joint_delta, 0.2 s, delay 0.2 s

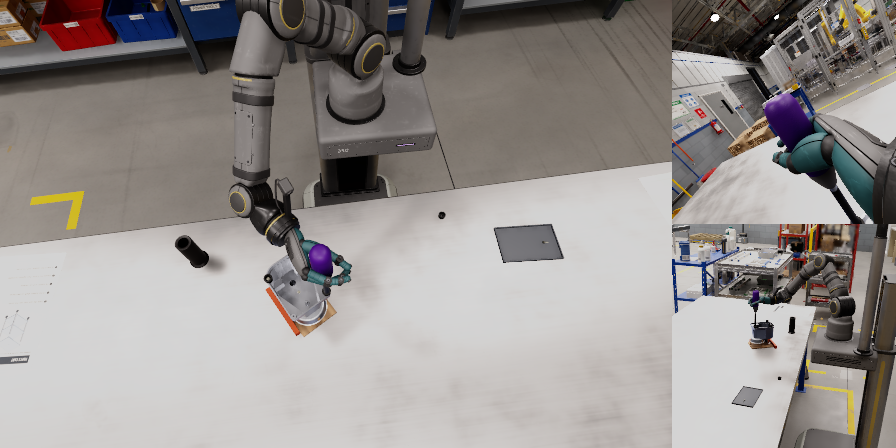R joints 54 40 22 105 88 65 -61, 533 -69 277, 21 96 -18, 98 -21 2, 0, tips 14 41 103, 18 62 104, 3 44 104. Torso joints 577. Base. Camera 757 -80 870, -46 0 -89, 9 100 -4

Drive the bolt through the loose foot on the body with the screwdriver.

R501494500502499500509500t499504499i500500500m500497499 B500500500
